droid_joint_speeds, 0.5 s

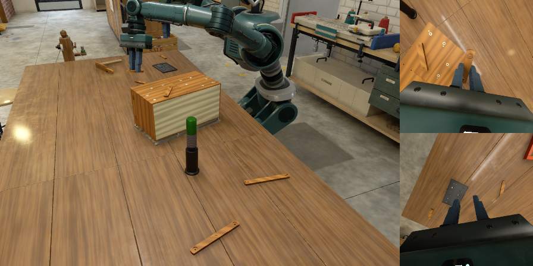R joints 117 51 -96 102 -70 100 -105, 437 -236 978, 1 1 -100, 39 92 1, 31. L joints 126 37 -120 72 -80 95 85, 558 339 999, 11 30 -95, 85 -52 -7, 15. Torso joints 255. Base. Camera 436 1397 1373, -9 -84 -53, -99 11 0

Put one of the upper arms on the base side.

[-0.17, 0.43, -0.13, -0.08, -0.28, -0.11, -0.03, 0.71, -0.03, 0.33, 0.07, -0.02, 0.30, 0.05, 0.30, 1.00, 0.000, 0.000, 0.000, 0.000]
